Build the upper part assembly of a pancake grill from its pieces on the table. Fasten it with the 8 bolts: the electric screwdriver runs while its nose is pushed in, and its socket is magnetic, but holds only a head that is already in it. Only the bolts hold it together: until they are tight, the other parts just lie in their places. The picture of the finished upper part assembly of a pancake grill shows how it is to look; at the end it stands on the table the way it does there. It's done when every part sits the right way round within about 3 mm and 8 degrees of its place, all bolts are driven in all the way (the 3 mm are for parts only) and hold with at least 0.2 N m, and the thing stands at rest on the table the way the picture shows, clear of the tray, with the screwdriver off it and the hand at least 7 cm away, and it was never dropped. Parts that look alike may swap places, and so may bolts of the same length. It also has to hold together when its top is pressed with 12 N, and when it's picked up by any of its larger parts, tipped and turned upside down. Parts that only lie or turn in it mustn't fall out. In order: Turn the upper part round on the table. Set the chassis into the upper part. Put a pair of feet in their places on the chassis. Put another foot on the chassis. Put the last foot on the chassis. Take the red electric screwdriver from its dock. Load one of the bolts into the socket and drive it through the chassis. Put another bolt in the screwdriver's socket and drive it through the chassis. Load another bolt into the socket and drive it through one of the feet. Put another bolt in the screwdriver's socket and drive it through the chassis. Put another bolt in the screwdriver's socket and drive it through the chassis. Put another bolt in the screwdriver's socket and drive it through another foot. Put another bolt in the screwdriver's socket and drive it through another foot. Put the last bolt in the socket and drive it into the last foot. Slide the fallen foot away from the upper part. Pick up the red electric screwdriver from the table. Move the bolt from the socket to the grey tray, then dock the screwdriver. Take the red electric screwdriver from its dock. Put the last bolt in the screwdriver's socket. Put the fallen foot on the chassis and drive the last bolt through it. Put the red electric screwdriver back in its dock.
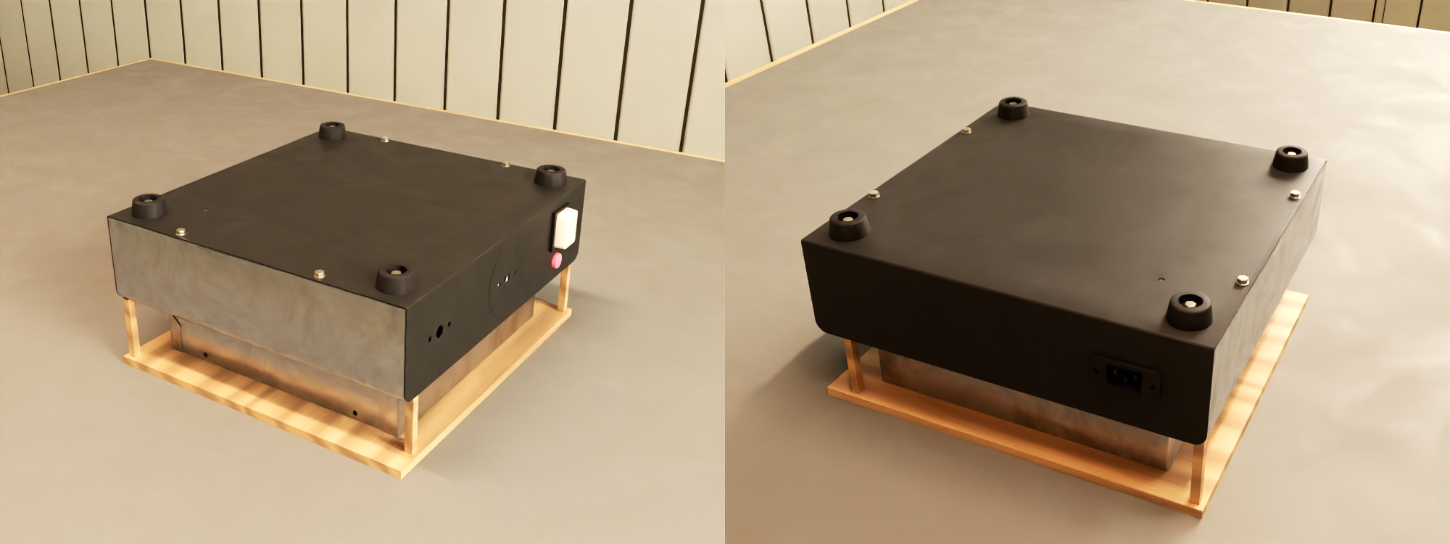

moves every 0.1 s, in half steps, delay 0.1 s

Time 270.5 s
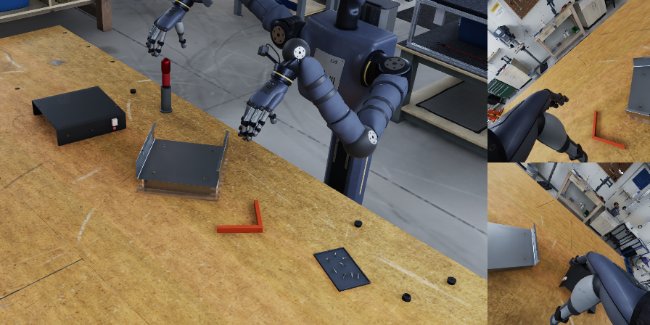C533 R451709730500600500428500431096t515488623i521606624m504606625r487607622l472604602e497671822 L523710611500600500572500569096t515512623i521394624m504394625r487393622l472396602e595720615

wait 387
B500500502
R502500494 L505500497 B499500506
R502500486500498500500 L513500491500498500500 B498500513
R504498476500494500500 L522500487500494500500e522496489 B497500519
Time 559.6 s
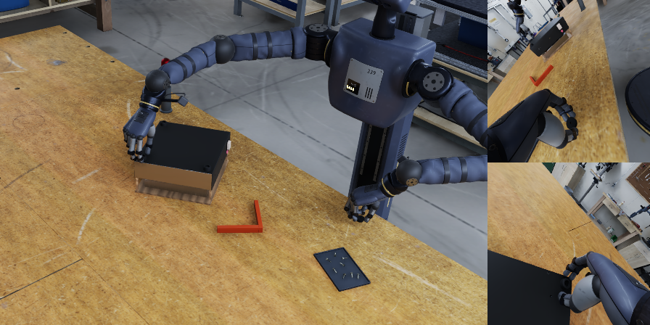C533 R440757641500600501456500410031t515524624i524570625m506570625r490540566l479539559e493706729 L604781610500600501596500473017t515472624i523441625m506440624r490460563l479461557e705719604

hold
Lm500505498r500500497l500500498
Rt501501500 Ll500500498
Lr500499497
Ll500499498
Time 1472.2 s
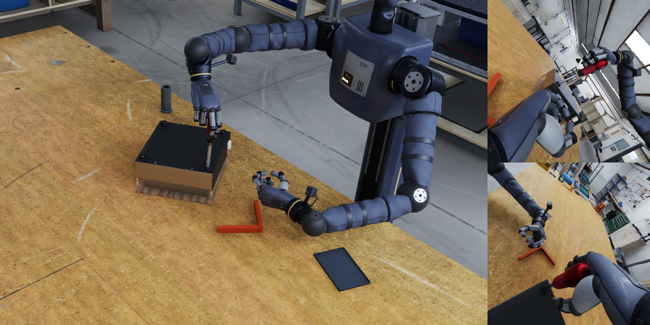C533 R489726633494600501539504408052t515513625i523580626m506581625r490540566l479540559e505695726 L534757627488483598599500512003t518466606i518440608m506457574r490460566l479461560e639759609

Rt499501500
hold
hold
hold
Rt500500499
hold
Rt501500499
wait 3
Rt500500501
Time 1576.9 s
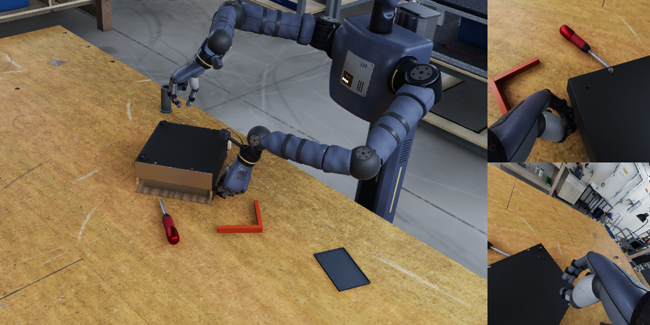C533 R468727671499600500401499484014t515532624i523561625m506561625r490540566l479539559e500686756 L499782641461574554517448583002t515462624i524444626m506447624r490460566l479461559e597730605

L521508500m500495502
L523508498m500494503
L528510495
L531510494i500497501m500494503
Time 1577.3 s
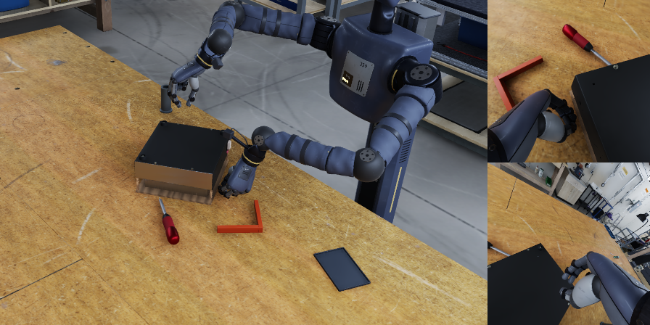C533 R468727671499600500401499484014t515532624i523561625m506561625r490540566l479539559e500686756 L503782641460574555517448583001t515462624i524447625m506446625r490460566l479461559e600731603

L533514493e523498484
L532516490i501492502
L527512493i502488504m500500499
L522510496i503487504m500503499
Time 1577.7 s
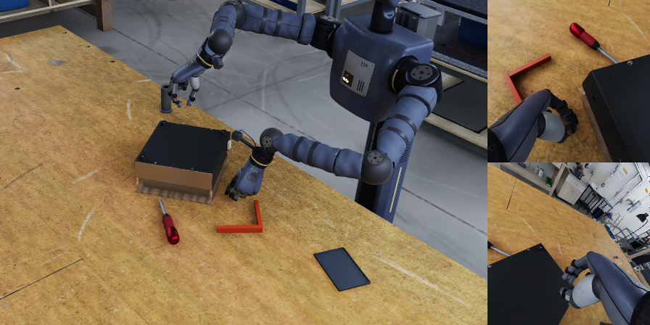C533 R468727671499600500401499484014t515532624i523561625m506561625r490540566l479539559e500686756 L509783639460574555517447583002t515463624i522452622m506441627r490460566l479461559e604730600

L518504497i501493502m500503499
L513496497i500502499
L509488498
L504482499
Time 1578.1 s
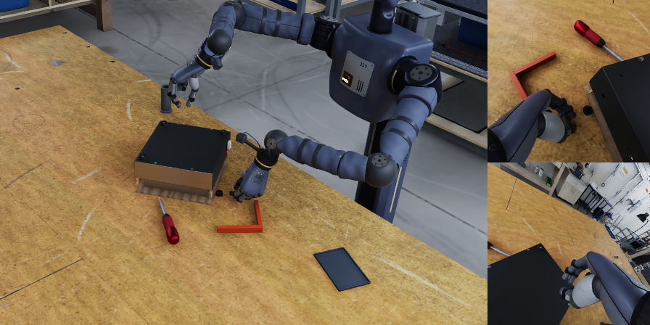C533 R468727671499600500401499484014t515532624i523561625m506561625r490540566l479539559e500686756 L512783639461574555516447583005t515462624i524442626m506444626r490460566l479461559e607731598

L500476500i500502500
L498472499
L500474500
L500482500
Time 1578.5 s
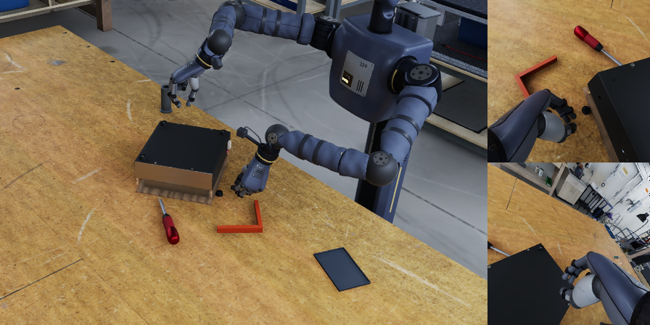C533 R468727671499600500401499484014t515532624i523561625m506561625r490540566l479539559e500686756 L512778638461574555516447583004t515463624i524444625m506444626r490460566l479461559e607729597

L500490500
hold
hold
hold
hold
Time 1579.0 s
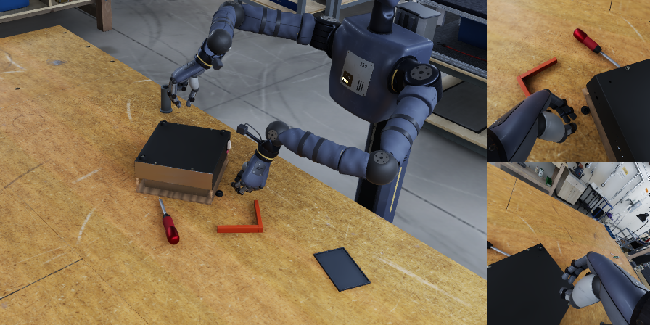C533 R468727671499600500401499484014t515532624i523561625m506561625r490540566l479539559e500686756 L512776638461574555517447583004t515463624i524445625m506444626r490460566l479461559e607728597

hold
hold
hold
hold
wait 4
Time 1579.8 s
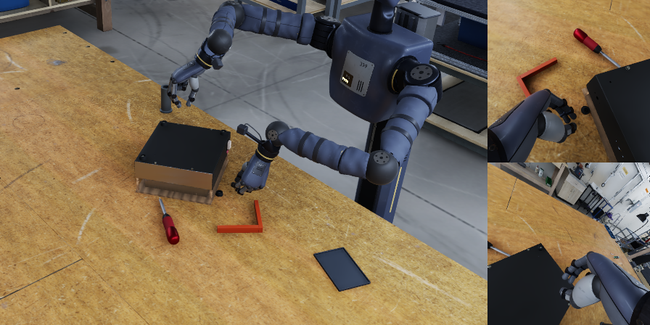C533 R468727671499600500401499484014t515532624i523561625m506561625r490540566l479539559e500686756 L512776638461574555517447583004t515463624i524445625m506444626r490460566l479461559e607728597

hold
hold
hold
hold
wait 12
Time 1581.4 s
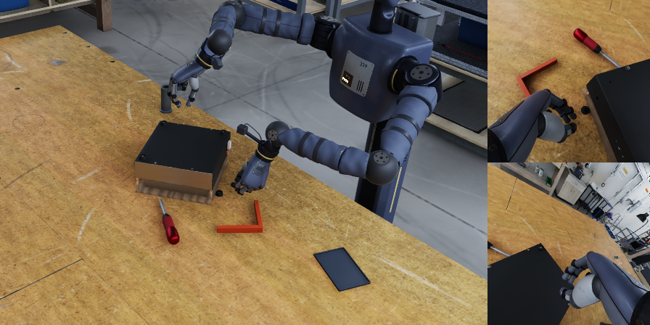C533 R468727671499600500401499484014t515532624i523561625m506561625r490540566l479539559e500686756 L512776638461574555517447583004t515463624i524445625m506444626r490460566l479461559e607728597

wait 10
L494500500
L487504503
L478506504
L472508503
